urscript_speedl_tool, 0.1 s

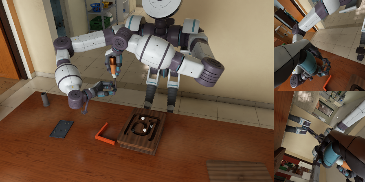R -131 727 1099, 100 4 7, -7 -9 99, 0, tips 26 51 132, 28 67 135, 9 55 82. L -138 609 1100, -3 100 -7, 64 -4 -77, 24, tips 20 -33 153, 34 -77 154, 8 -78 154. Base. Camera 971, -1 56 83, 100 2 0

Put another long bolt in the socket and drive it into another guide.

speedl(in_tool([0.000, 0.000, 0.000, 0.00, 0.00, 0.00]), a=5) # right
rq_move(255) # right
set_thumb([0.000, 0.000, 0.000]) # right
set_index([0.000, 0.000, 0.000]) # right
set_middle([0.000, 0.000, 0.000]) # right
speedl(in_tool([-0.002, 0.002, -0.028, 0.00, 0.00, 0.00]), a=5) # left
rq_move(234) # left
set_thumb([0.000, 0.000, 0.000]) # left
set_index([0.000, 0.000, 0.000]) # left
set_middle([0.000, 0.000, 0.000]) # left
set_base([0.000, 0.000, 0.00])
